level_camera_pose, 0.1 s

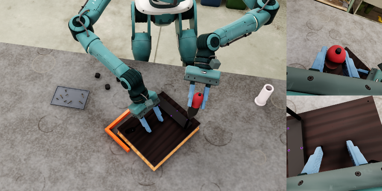R 47 1004 516, 41 81 -42, -71 0 -70, 56. L 180 829 498, -19 54 -82, -98 -8 17, 33. Base. Camera 1830, 0 84 54, 100 0 0
R512751379541581458429500430056 L545707374481554418402492517033 B500500500

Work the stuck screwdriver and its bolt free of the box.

R512756379539582459429500430056 L546708374482555418402493516011
